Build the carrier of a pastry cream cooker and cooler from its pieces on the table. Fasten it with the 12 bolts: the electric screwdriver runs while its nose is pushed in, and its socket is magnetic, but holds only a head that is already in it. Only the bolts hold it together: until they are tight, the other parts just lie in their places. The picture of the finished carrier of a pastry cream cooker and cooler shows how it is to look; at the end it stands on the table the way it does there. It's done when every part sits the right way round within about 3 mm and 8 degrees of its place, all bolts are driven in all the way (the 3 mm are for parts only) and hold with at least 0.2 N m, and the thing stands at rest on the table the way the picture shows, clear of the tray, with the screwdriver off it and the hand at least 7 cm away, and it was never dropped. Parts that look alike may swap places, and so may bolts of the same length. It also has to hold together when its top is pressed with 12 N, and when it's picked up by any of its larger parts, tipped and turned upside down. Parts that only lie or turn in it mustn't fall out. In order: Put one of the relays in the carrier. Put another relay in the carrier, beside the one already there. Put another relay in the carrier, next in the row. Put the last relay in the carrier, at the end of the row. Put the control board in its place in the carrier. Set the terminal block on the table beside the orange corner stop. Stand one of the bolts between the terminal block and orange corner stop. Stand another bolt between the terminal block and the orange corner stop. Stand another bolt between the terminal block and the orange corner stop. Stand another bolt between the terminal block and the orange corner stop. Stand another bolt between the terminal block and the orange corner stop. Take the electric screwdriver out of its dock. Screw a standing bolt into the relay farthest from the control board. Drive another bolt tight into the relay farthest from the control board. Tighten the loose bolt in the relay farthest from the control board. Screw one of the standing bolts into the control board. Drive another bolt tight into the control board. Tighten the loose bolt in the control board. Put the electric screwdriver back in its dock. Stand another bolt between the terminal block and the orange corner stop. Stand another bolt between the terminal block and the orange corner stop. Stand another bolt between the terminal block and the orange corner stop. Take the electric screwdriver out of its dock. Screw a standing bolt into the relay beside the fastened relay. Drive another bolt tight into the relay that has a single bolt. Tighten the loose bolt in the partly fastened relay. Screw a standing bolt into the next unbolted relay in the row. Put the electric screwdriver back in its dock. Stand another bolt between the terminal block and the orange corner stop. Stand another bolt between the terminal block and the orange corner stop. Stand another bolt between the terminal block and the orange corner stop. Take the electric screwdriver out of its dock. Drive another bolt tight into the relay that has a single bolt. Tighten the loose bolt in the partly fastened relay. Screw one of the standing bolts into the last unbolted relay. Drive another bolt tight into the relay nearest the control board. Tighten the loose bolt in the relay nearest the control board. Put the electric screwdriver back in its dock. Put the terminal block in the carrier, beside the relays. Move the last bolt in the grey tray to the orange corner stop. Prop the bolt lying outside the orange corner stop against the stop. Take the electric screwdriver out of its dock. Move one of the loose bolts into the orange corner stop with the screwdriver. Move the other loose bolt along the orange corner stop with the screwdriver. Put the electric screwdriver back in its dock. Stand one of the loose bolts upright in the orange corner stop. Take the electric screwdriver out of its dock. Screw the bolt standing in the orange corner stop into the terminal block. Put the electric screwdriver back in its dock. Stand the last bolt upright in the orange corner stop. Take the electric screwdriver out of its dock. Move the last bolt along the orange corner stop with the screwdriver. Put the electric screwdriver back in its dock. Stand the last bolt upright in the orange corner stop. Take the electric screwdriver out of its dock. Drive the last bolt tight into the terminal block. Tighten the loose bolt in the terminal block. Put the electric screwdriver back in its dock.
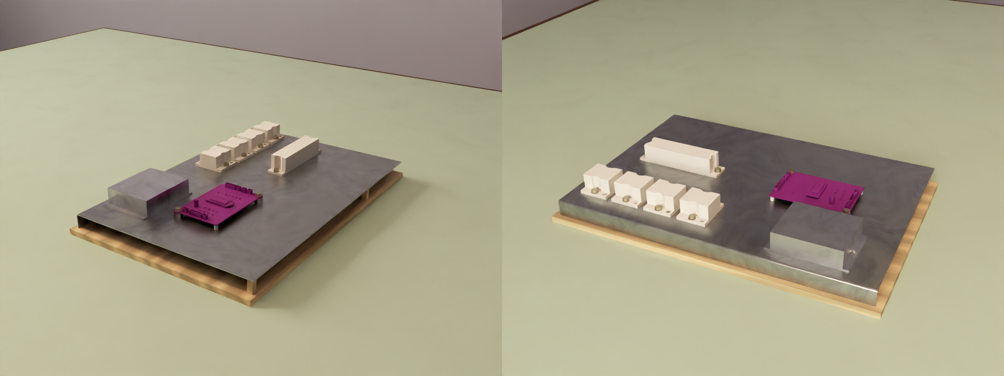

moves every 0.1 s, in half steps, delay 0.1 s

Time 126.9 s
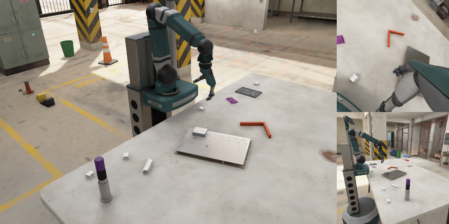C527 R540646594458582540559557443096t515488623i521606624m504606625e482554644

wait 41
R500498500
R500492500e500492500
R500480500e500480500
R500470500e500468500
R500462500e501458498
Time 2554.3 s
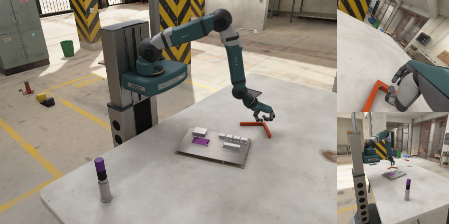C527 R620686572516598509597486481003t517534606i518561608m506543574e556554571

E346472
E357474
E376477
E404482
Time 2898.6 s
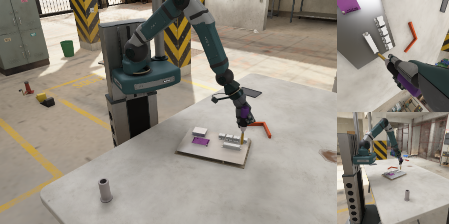C527 R584651509529553420553561560000t571593578i522548585m505541573e516528553

R478488472500508500500
R462482452503514501500
R450478438503518501500
R442476428500520500500
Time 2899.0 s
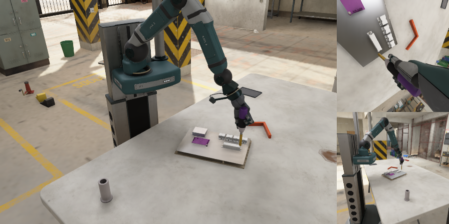C527 R578649501523553419557560556000t571593578i522548585m505541573e512525549

R437478426500520500500
R433480427500520500500
R428484429500520500500
R425488433501522502500
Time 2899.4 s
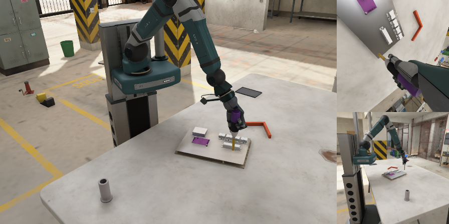C527 R564645485511553416565560547000t571593578i522548585m505541573e504523544

R422492436503522501500
R418494437500522500500
R413494442500522500500
R411494447500522500500
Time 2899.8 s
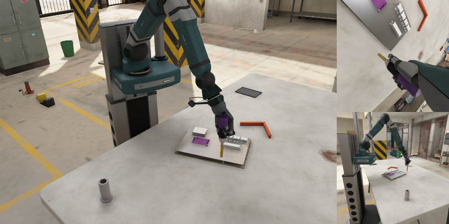C527 R549643473499553415571560537000t571593578i522548585m505541573e499521540

R410492451500522500500
R411492453500522500500
R409494454501522502500
R407494454501522502500
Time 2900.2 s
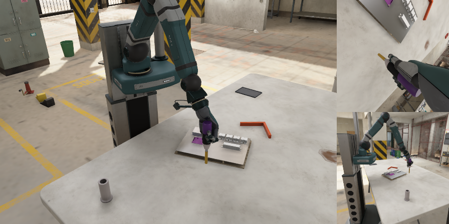C527 R527642461484553417576560524000t571593578i522548585m505541573e489520535

R406494457500522500500
R404494462500522500500
R403494465501522502500
R403496467501522502500
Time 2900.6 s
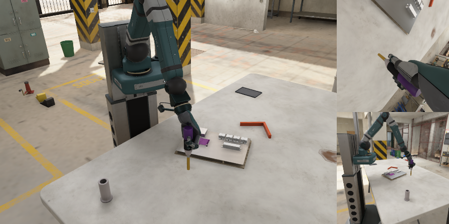C527 R509641454473553420579560513000t571593578i522548585m505541573e483519533

R403496471500522500500
R403496476500522500500
R403494476502522499500
R403496476502522499500
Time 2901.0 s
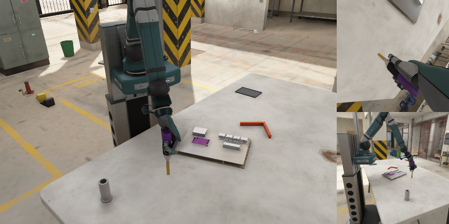C527 R488641448460553425580560500000t571593578i522548585m505541573e475519530

R402496480500522500500
R400494485500522500500
R398492490500522500500
R397492495500522500500
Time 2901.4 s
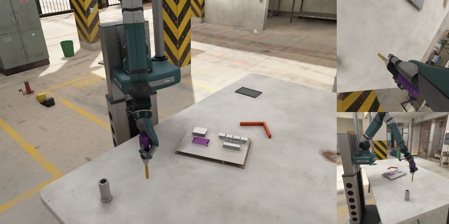C527 R464640443447553434579560486000t571593578i522548585m505541572e464519528

R398490503500522500500
R398490507502522499500
R399492511502522499500
R404492513500520500500
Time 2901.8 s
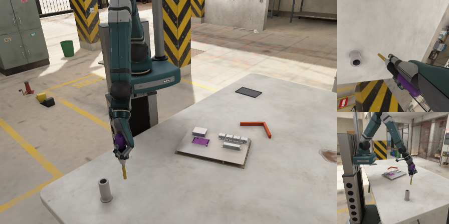C527 R444638444439553442576560475000t571593578i522548585m505541572e458518529

R413490514501518502500
R432496513500514500500
R459510510500510500500
R481514505
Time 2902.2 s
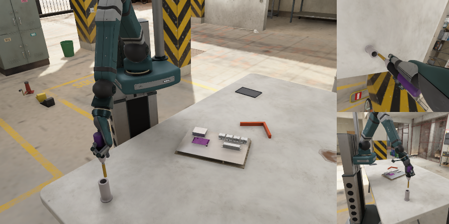C527 R425638447431553451572560464000t571593578i522548585m505541572e450518530

R493508503
hold
hold
hold
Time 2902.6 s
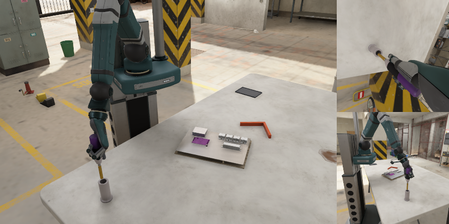C527 R423639448430553452571560463000t571593578i522548585m505541572e450519529

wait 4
R503498501501502497500
hold
R502498499
hold
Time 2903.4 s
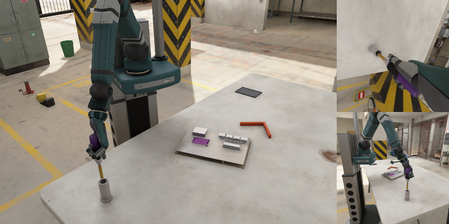C527 R423639448430554452571560463000t571593578i522548585m505541572e450519529

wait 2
R504502500
R506506500
R506508500
R506508500
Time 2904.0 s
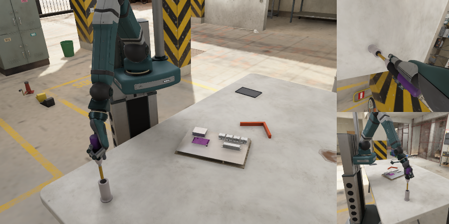C527 R424640448431554452571559463000t571593578i522548585m505541572e450520528

R504510500
R504510500
R504510499
R504510499
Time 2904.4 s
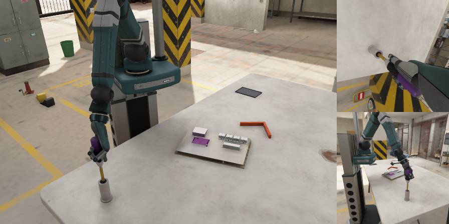C527 R424643448431554452572559463000t571593578i522548585m505541572e450521527

R504508500
hold
R503500501
hold
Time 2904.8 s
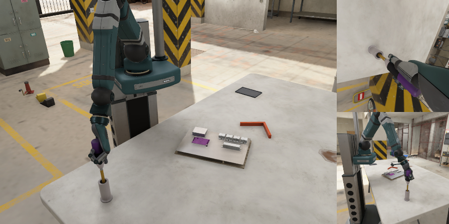C527 R424644448431554452572559463000t571593578i522548585m505541572e449522526

hold
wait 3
R502508499
R503522501
R503530501
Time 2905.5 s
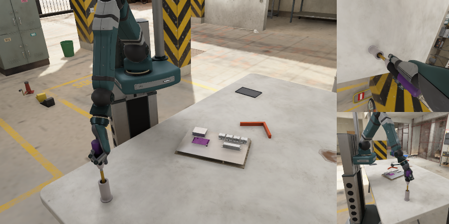C527 R424646448431554452572559463000t571593578i522548585m505541572e449522525

R504530499
R504532499
R504532499
R504530500
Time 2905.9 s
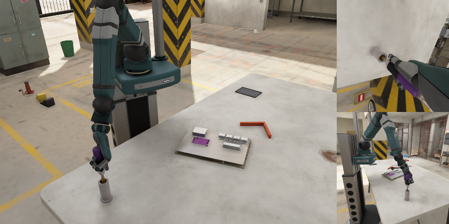C527 R424654447431554452572559463000t571593578i522548585m505541572e448528520

R505526502
R504514500
hold
hold
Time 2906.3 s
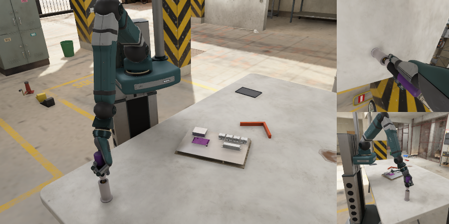C527 R424658447431554452572559463000t571593578i522548585m505541572e448530517

R503498501
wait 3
R503500501
R504504500
R504506500
R502508499
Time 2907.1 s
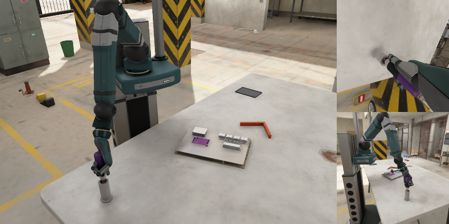C527 R424659448431554452572559463000t571593578i522548585m505541572e448531517

R502510499
R503510501
R504510500
R504510499
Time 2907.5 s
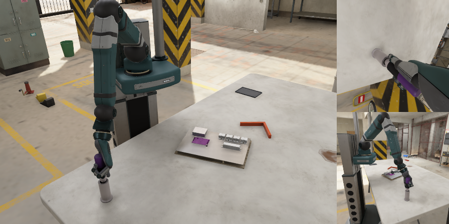C527 R424661448431554452572559463000t571593578i522548585m505541572e447533515

R502510499
R502510499
R504508500
hold
